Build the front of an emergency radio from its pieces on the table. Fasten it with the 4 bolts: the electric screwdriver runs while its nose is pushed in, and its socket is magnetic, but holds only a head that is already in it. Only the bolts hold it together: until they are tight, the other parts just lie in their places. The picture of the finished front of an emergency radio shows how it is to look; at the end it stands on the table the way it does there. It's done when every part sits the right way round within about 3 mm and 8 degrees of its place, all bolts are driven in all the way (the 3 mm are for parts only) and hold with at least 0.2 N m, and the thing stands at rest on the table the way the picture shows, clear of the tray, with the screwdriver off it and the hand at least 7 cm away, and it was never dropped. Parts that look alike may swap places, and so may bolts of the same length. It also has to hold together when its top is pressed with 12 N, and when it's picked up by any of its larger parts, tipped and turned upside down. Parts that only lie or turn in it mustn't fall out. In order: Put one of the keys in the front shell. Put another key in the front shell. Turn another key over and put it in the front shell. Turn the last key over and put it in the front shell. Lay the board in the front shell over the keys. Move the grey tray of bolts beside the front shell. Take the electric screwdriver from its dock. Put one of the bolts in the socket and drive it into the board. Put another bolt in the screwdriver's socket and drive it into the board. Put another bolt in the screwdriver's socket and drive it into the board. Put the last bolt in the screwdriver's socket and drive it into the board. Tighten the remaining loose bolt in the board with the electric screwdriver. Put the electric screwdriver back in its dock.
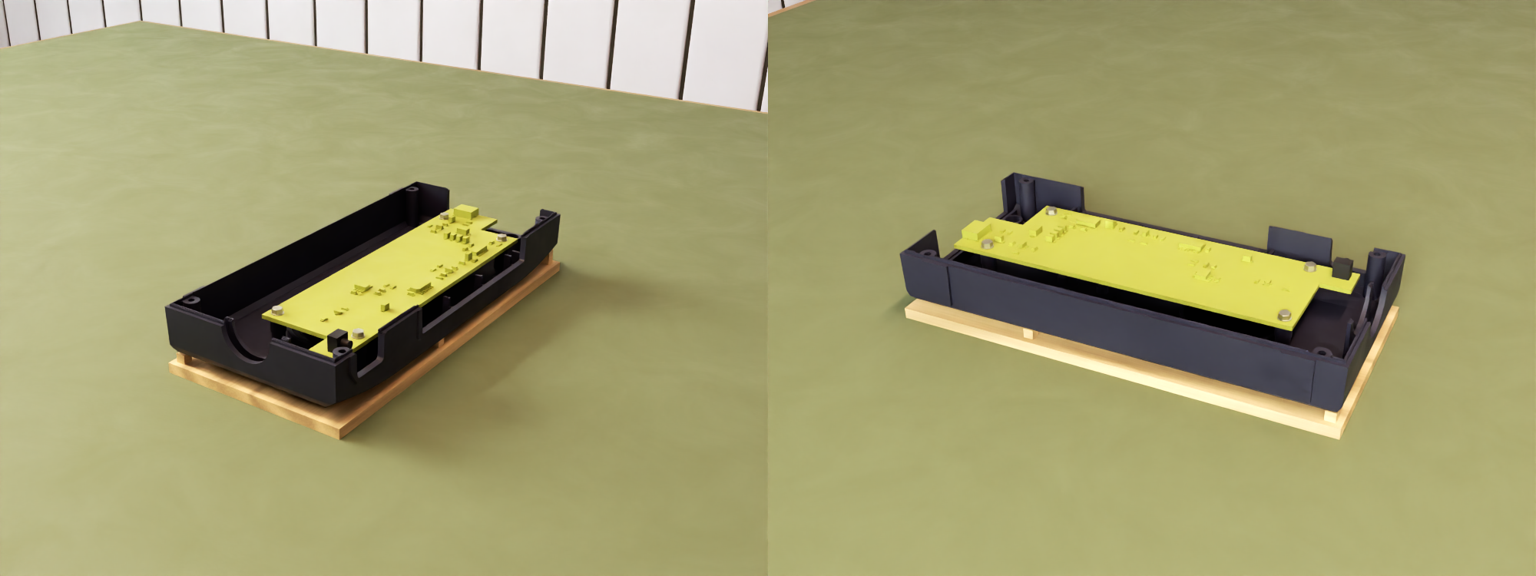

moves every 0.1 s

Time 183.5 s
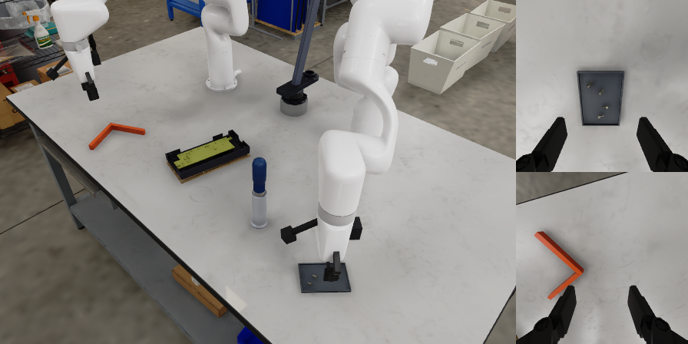C541 R358672548500600500446500584069e442566596 L537687389500600500498500600089e563569474

hold
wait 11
L500505499
L500512499
L500520500
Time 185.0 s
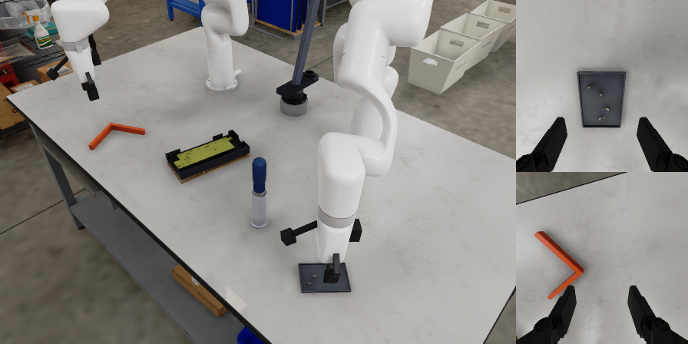C541 R358672548500600500446500584069e442566596 L537689389500600500498500600089e562569473

L500523499
L500522499
L500517499
L499513499
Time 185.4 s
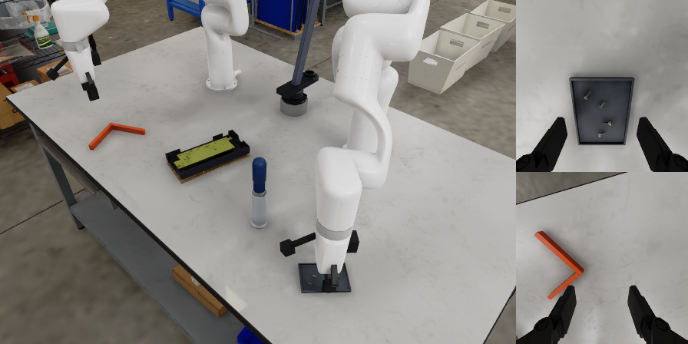C541 R358672548500600500446500584069e442566596 L537697388500600500498500600089e559572468

L500512500
L500509500
hold
hold
